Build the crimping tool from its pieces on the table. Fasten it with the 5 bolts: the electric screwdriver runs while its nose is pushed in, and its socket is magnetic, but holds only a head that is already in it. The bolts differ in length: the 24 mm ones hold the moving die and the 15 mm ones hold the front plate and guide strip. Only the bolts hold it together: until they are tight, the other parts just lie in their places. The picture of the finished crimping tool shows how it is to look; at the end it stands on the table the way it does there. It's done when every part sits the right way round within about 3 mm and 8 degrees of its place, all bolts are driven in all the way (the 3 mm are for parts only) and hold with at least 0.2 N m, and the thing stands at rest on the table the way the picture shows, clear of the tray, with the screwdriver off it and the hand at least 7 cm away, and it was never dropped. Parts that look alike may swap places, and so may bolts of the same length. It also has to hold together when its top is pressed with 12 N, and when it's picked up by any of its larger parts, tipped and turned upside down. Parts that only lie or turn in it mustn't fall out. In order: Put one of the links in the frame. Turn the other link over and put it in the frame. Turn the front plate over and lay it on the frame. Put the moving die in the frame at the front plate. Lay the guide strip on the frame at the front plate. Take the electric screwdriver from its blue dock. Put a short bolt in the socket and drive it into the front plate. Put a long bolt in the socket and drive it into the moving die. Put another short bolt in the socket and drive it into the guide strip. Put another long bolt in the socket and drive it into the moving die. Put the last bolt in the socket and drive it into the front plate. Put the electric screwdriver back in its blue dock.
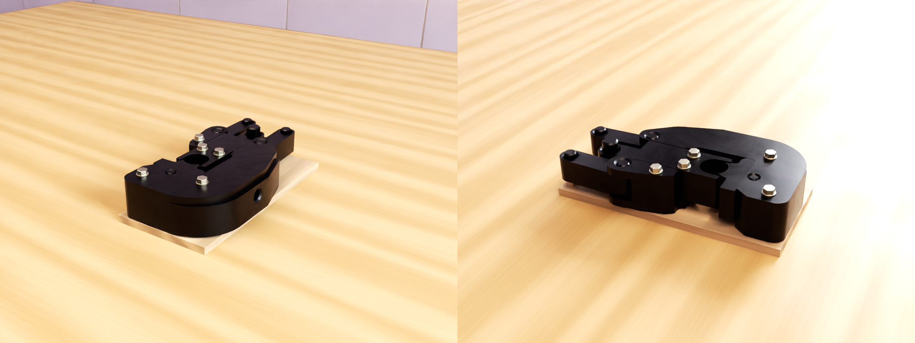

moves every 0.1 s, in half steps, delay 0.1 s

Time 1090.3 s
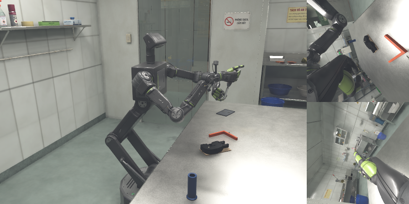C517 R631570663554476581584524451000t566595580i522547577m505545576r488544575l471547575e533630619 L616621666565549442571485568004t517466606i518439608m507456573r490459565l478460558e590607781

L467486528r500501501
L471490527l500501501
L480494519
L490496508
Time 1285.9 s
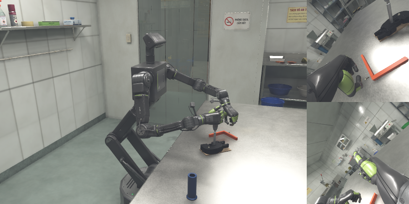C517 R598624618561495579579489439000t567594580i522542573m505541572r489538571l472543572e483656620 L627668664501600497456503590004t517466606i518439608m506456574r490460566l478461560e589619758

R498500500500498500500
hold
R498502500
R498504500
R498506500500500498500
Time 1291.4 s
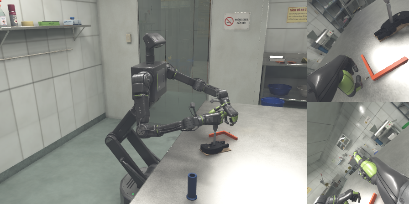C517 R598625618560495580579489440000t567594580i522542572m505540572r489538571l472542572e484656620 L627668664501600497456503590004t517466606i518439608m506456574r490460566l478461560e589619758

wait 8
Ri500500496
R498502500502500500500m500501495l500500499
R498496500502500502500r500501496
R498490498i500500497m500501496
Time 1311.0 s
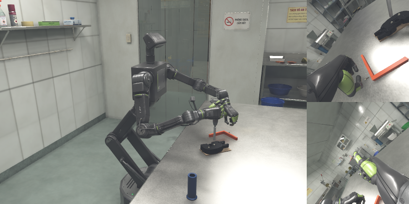C517 R598616617560495580579490439000t566594580i522541573m505540572r489538571l472543572e484653615 L627668664501600497456503590004t517466606i518439608m506456574r490460566l478461560e589619759

R524460536505498503500
R534452544505498503500
R541442554507496503500
R545436564509496504500
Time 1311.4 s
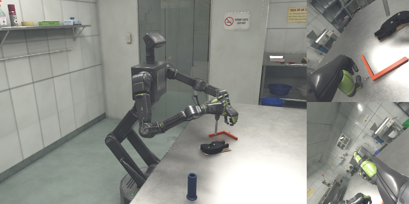C517 R605607626559493580580495441000t566594580i522541573m505540572r489538571l472543572e493651614 L627668664501600497456503590004t517466606i518439608m506456574r490460566l478461560e589619759

R548432567509496504500
R548430567509496504500 L498500502
R548430567509498504500e592484543 L497512503
R549428571509498504500 L495528505
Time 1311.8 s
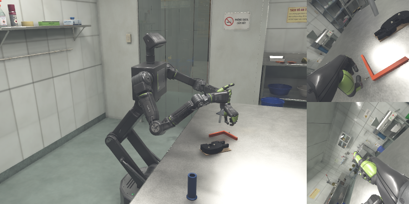C517 R615593640556488582582501443000t566594580i522541573m505540572r489538571l472543572e511648620 L628669664501600497456503590004t517466606i518439608m506456574r490460566l478461560e589619759

R549426573509496504500e580462519 L497542507
R546426570509496504500e567446489 L499550504
R543432562509498504500e559440481 L496546501
R539440557507498505500e553440482 L496534501
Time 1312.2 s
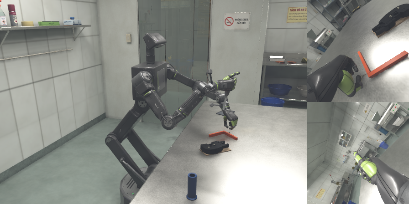C517 R625579653555483582584507446000t566594580i522541573m505540572r489538571l472543572e524641622 L627677665501600497456503590004t517466606i518439608m506456574r490460566l478461560e587623758

R528452545505498503500e542448487 L496524501
R519464531504498501500e526462490 L498516498
R507480515 L498508498500498500500
L498502500
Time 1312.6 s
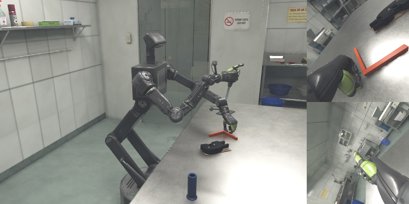C517 R632569664553480582585511448000t566594580i522541573m505540572r489538571l472543572e534630620 L627684665501600497456503590004t517466606i518439608m506456574r490460566l478461560e586625757

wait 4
L498498500
L498502500
hold
L496504501
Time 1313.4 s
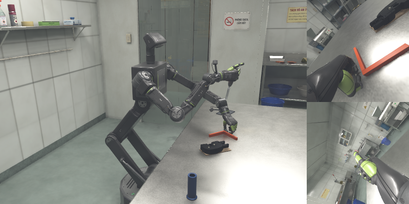C517 R632569664553480582585511448000t566594580i522541573m505540572r489538571l472543572e533630620 L627684665501600497455503589004t517466606i518439608m506456574r490460566l478461560e586625757

L498506500
hold
Lt500500501
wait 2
Li499500501
Le489520496
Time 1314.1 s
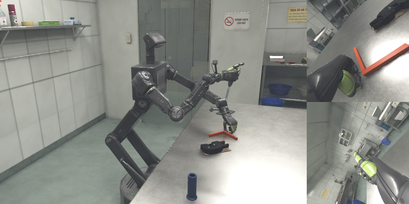C517 R632569664553480582585511448000t566594580i522541573m505540572r489538571l472543572e533630620 L627684665501600497455503589004t517467606i518440607m506456574r490460566l478461560e586625757

hold
hold
Lt501497499i501503499m500500499r500500499l501499499
Lt501494498i501505498m500500497r500500497l501500497
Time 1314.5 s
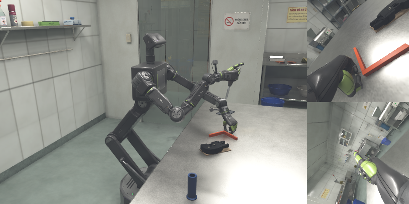C517 R632569664553480582585511448000t566594580i522541573m505540572r489538571l472543572e534630620 L627684665501600497455503589004t517467606i518440608m506456574r490460566l478461560e585628756

Lt501493497i501506497
Li501505498m500500497r500500497l501500497
Lt500497499m500500497r500500497l501499497
Lm500500497
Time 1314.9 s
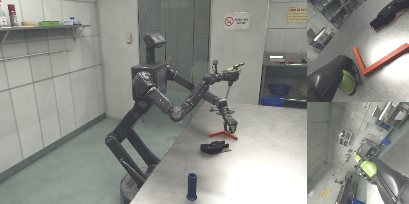C517 R632569664553480582585511448000t566594580i522541573m505540572r489538571l472543572e534630620 L628685664501600497455503589000t518461603i519445605m506456570r490460562l479461556e584628756

Lm500500497r500500497l500500498
Lt500500501i500501501m500500497r500500497l500500498
Lr500499498l500499499
Ll500499500
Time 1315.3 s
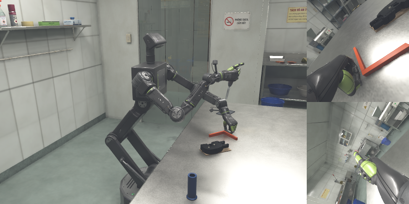C517 R632569664553480582585511448000t566594580i522541573m505540572r489538571l472543572e534630620 L627685665501600497455503589000t518460604i520445606m506456566r490460559l479460553e584628756

L497502503t500499500i500502500r500499501
Lm500500501
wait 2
Lt500498500
hold
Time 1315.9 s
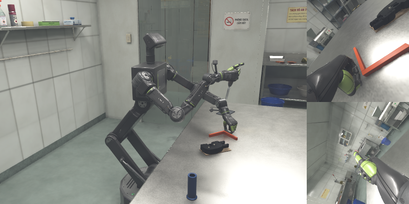C517 R632569664553480582585511448000t566594580i522541573m505540572r489538571l472543572e534630620 L627685665501600497455503589000t518460604i519445606m506456567r490459560l479459554e584628756

L497498503
L497490503
L497480503
L498470500t500498499i500503499
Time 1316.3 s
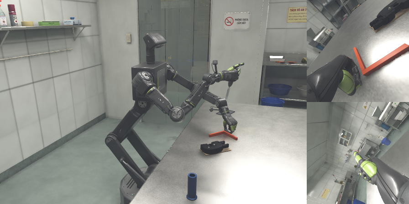C517 R632569664553480582585511448000t566594580i522541573m505540572r489538571l472543572e534630620 L627684665501600497455503589000t518460605i519445607m506456567r490459560l479459554e585628757

L498468500t500497499i500504499m500500499r500499499
L498468500t501496498i501504498l500500499
L498476500t501495498i501505498m500499498r499499498
Li501506497m500499498r499499498l500499498
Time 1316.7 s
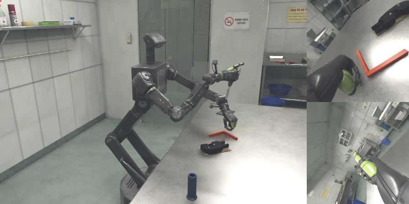C517 R632569664553480582585511448000t566594580i522541573m505540572r489538571l472543572e534630620 L627677665501600497455503589000t518460605i519446607m506456566r490458559l479459553e586625758

Lm500499498r499499498
Lm500500498r500499498
Lt500494497l500500499
Lm500500499
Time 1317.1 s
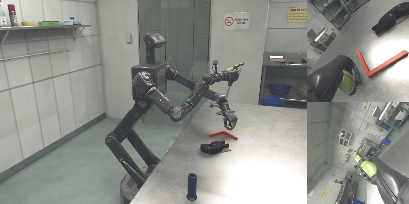C517 R632569664553480582585511448000t566594580i522541573m505540572r489538571l472543572e534630620 L627677665501600497455503589000t518460605i519446607m506455563r490457556l478458552e586625758

hold
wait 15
Lt501495497
hold
hold
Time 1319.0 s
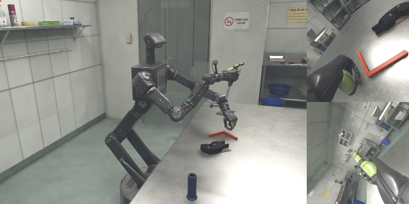C517 R632569664553480582585511448000t566594580i522541573m505540572r489538571l472543572e534630620 L627677665501600497455503589000t518460606i519446607m506455563r490457556l478459551e586625758

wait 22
Li501506496
hold
hold
hold
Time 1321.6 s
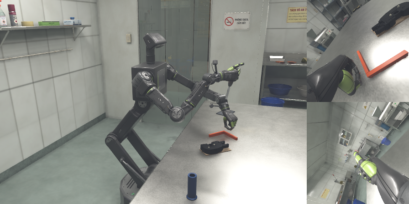C517 R632569664553480582585511448000t566594580i522541573m505540572r489538571l472543572e534630620 L627677665501600497455503589000t518460605i519446607m506455563r490457556l478459551e586625758

hold
hold
hold
hold
hold
hold
hold
hold
hold
hold
hold
Lt500495498
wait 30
Lt501494497
L496492501501504496500t501490495i502510493
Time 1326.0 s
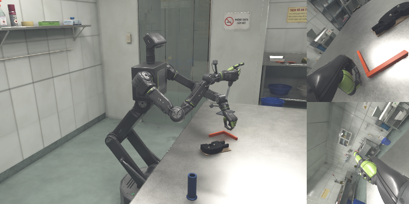C517 R632569664553480582585511448000t566594580i522541573m505540572r489538571l472543572e534630620 L627677665501600497455503589000t518460606i519446607m506455563r490457556l478459551e586625758

L495484503500510492500t502488493i503512491
L489472507499518488500i503513491
L483464508500524484500t501488493
L483460508500528482500
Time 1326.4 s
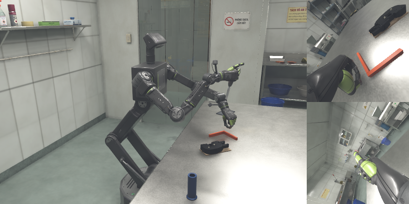C517 R632569664553480582585511448000t566594580i522541573m505540572r489538571l472543572e534630620 L626672666509600497467506594000t518459606i519446607m506455563r490457556l478459551e587624762

L483458508500530480500
L483456508502530479500
L484456510502530479500
L484456510500530480500
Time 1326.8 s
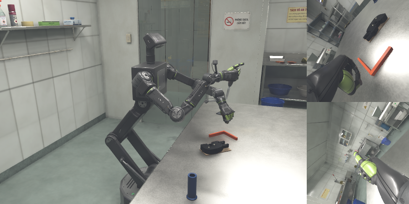C517 R632569664553480582585511448000t566594580i522541573m505540572r489538571l472543572e534630620 L623664667522597494487509599000t518459606i519446607m506455563r490457556l478459551e588621766

L486456511500530480500
L486456509502532479500
L484456510502532479500
L484458512500530482500
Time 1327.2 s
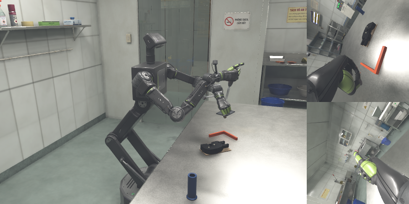C517 R632569664553480582585511448000t566594580i522541573m505540572r489538571l472543572e534630620 L621654669537592487515508599000t518459606i519446607m506455563r490457556l478459551e590615772

L486460511500530482500
L488458511500530480500
L486458509502530479500e506472517
L486458509502530479500
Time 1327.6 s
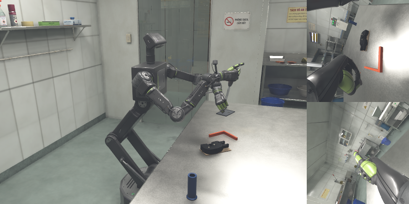C517 R632569664553480582585511448000t566594580i522541573m505540572r489538571l472543572e534630620 L618645672546586478537504593000t518459606i519446607m506455563r490457556l478459551e590610777

L484458510500530480500
L486458509500530480500
L488458509500530480500
L489460505495528479500
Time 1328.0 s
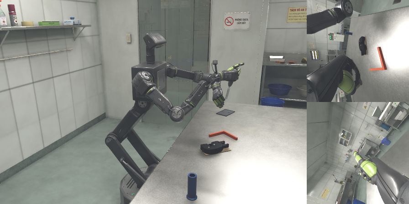C517 R632569664553480582585511448000t566594580i522541573m505540572r489538571l472543572e534630620 L616636673553578466557496582000t518459606i519446607m506455563r490457556l478459551e591606780

L493464495491528479500
L499472486487526478500
L504480481483522479500
L505488474479520480500
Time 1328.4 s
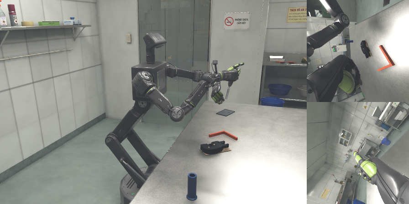C517 R632569664553480582585511448000t566594580i522541573m505540572r489538571l472543572e534630620 L616630671556567451570493571000t518459606i519446607m506455563r490457556l478459551e591606781

L506490470475520481500
L506492472478516482500
L507490476480512486500
L504492483485510489500
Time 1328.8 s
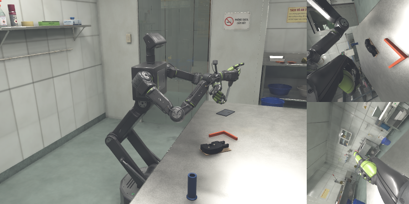C517 R632569664553480582585511448000t566594580i522541573m505540572r489538571l472543572e534630620 L618628664556548433578494562000t518459606i519446607m506455563r490457556l478459551e589612780

L501494487490508492500
L498496492
hold
hold
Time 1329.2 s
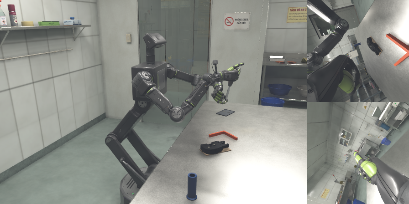C517 R632569664553480582585511448000t566594580i522541573m505540572r489538571l472543572e534630620 L619627662556543429580494559000t518459606i519446607m506455563r490457556l478459551e588614778

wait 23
Li503513490
hold
hold
hold
hold
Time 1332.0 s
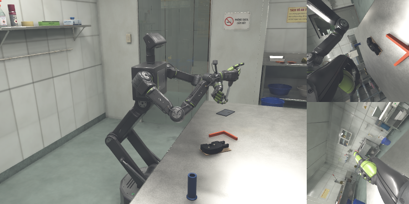C517 R632569664553480582585511448000t566594580i522541573m505540572r489538571l472543572e534630620 L619627662556543429580494559000t518459606i519446607m506455563r490457556l478459551e588614778

hold
hold
hold
hold
hold
hold
hold
hold
hold
hold
hold
hold
hold
hold
hold
hold
hold
hold
hold
hold
hold
hold
hold
hold
hold
hold
hold
hold
hold
hold
hold
hold
hold
Lt502488494
hold
hold
hold
Li503514490
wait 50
Lt501489494
L498490498500502498500
L499482496501502496500
L499478496
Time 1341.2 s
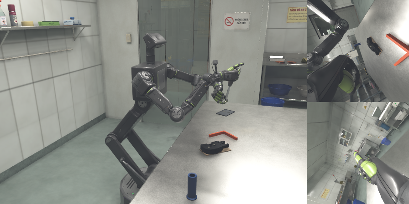C517 R632569664553480582585511448000t566594580i522541573m505540572r489538571l472543572e534630620 L619627662555543429581494559000t518459606i519446608m506455563r490457556l478459551e589614778

L500480498
L500484498
hold
L498494500
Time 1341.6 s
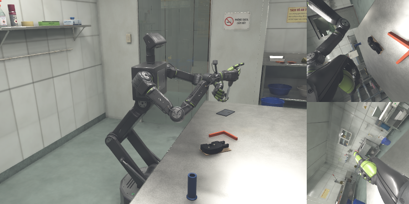C517 R632569664553480582585511448000t566594580i522541573m505540572r489538571l472543572e534630620 L619623661556543429581493559000t518459606i519446608m506455563r490457556l478459551e590612777

hold
L498494500
hold
L496494499502494498500e505486503
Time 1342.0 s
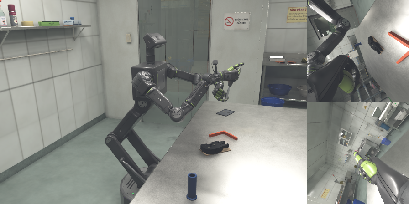C517 R632569664553480582585511448000t566594580i522541573m505540572r489538571l472543572e534630620 L619622661556543429581493559000t518459606i519446608m506455563r490457556l478459551e590612777

L496496499503484495500
L496496499503480493500
L496496499501480494500i503514489
L496496499501480496500
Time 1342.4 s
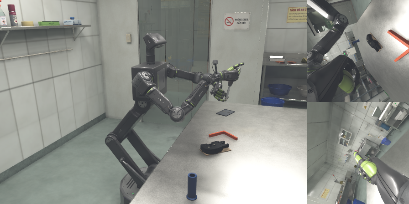C517 R632569664553480582585511448000t566594580i522541573m505540572r489538571l472543572e534630620 L619622661563542435575489566000t518459606i519446608m506455563r490457556l478459551e590609779

L496496499503480495500
L496498499503480493500
L496498499501478494500
L496498499501478496500
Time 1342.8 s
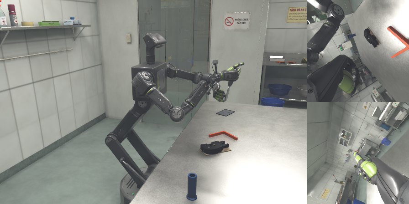C517 R632568664553480582585511448000t566594580i522541573m505540572r489538571l472543572e534630620 L620622661574540446564486576000t518459606i519446608m506455563r490457556l478459551e590610778

L496496499503480495500
L498496498501486496500
hold
hold
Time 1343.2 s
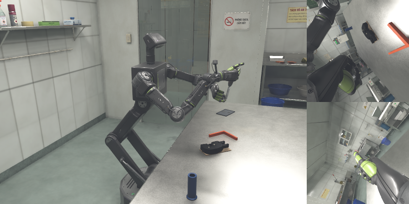C517 R632568664553480582585511448000t566594580i522541573m505540572r489538571l472543572e534630620 L620622661582538457551483584000t518459606i519446608m506455563r490457556l478459551e590614774

hold
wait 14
Lt502489494
hold
hold
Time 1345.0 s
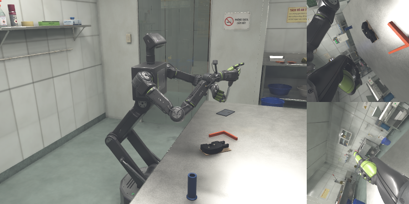C517 R632569664553480582585511448000t566594580i522541573m505540572r489538571l472543572e534630620 L620622662582538457551483584000t518459606i519446608m506455563r490457556l478459551e590614774

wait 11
L496498501
L496500501
hold
hold
hold
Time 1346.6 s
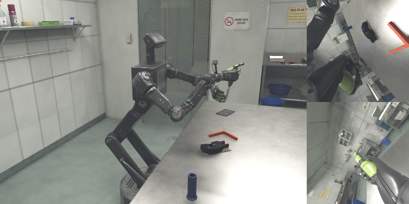C517 R632569664553480582585511448000t566594580i522541573m505540572r489538571l472543572e534630620 L620622662582538457551483584000t519459606i519446608m506455563r490457556l478459551e590614774

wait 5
L498496498502498500500
L498496498502492498500
L498496498501484496500
L496496499503480495500
